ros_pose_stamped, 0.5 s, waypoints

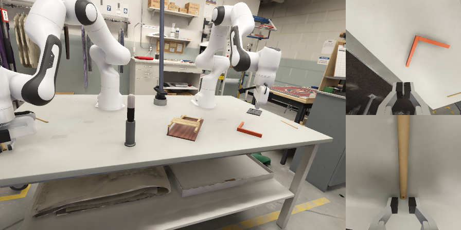R 544 -746 13, 0 0 -100, -45 89 0, 18. L 598 322 172, -1 0 -100, -80 60 0, 3. Camera 1292 -425 406, -87 36 -33, 35 93 10
right_pose: {position: {x: 0.5438, y: -0.7456, z: 0.0134}, orientation: {x: 0.232, y: -0.973, z: 0.000, w: 0.002}}
right_gripper: {position: 0.0176}
left_pose: {position: {x: 0.5984, y: 0.3220, z: 0.1718}, orientation: {x: 0.445, y: -0.896, z: 0.000, w: 0.003}}
left_gripper: {position: 0.0027}

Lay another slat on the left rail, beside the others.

right_pose: {position: {x: 0.5449, y: -0.7459, z: 0.0120}, orientation: {x: 0.232, y: -0.973, z: 0.000, w: 0.002}}
right_gripper: {position: 0.0126}
left_pose: {position: {x: 0.5986, y: 0.3219, z: 0.1719}, orientation: {x: 0.445, y: -0.896, z: -0.001, w: 0.002}}
left_gripper: {position: 0.0063}
